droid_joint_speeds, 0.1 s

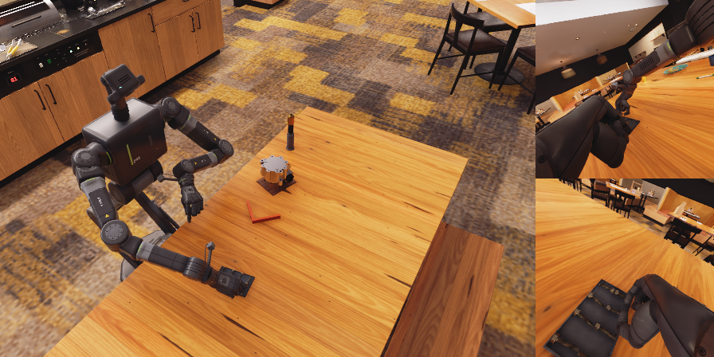R joints 69 28 -76 46 94 -41 -4, 667 -184 28, -9 30 -95, 96 28 0, 5, tips 17 33 106, 18 61 108, 6 44 74, -10 40 66, -21 39 60. L joints 41 23 -70 129 -2 -65 65, 384 -89 157, 31 -46 -83, -79 37 -49, 0, tips 21 -44 80, 17 -48 124, 6 -44 74, -10 -40 66, -22 -39 60. Torso joints 277. Base. Camera 1263 -829 1383, -41 62 -67, 84 54 -2

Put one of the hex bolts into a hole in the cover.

[-0.09, -0.05, 0.06, -0.12, 0.04, 0.05, -0.15, 0.95, 0.000, 0.000, 0.000, 0.000, 0.000, 0.000, 0.000, 0.000, 0.000, 0.000, 0.000, 0.000, 0.000, 0.000, 0.000, 0.00, 0.00, 0.00, 0.00, 0.00, 0.00, 0.00, 1.00, 0.000, 0.000, 0.000, 0.000, 0.000, 0.000, 0.000, 0.000, 0.000, 0.000, 0.000, 0.000, 0.000, 0.000, 0.000, 0.000, 0.000, 0.000, 0.00]
